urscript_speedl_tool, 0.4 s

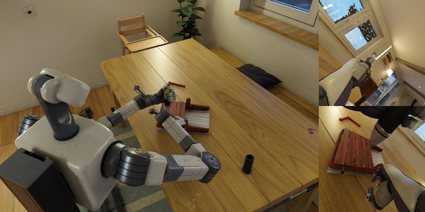R 24 968 956, 0 100 1, 65 0 76, 7, tips 18 31 107, 18 63 107, 7 44 74, -10 41 66, -22 39 60. L 9 752 985, 52 -24 -82, -77 29 -57, 0, tips 68 -94 80, 22 -49 87, 5 -44 82, -11 -42 78, -29 -46 75. Base. Camera 1037, -4 63 78, 100 7 0

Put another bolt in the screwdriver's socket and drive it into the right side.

speedl(in_tool([0.000, 0.000, 0.000, 0.00, 0.00, 0.00]), a=5) # right
rq_move(236) # right
set_thumb([0.000, 0.000, 0.000]) # right
set_index([0.000, 0.000, 0.000]) # right
set_middle([0.000, 0.000, 0.000]) # right
set_ring([0.000, 0.000, 0.000]) # right
set_little([0.000, 0.000, 0.000]) # right
speedl(in_tool([-0.022, 0.002, -0.004, 0.00, 0.00, 0.00]), a=5) # left
rq_move(255) # left
set_thumb([0.000, 0.000, 0.000]) # left
set_index([0.000, 0.000, 0.000]) # left
set_middle([0.000, 0.000, 0.000]) # left
set_ring([0.000, 0.000, 0.000]) # left
set_little([0.000, 0.000, 0.000]) # left
set_base([0.000, 0.000, 0.000])
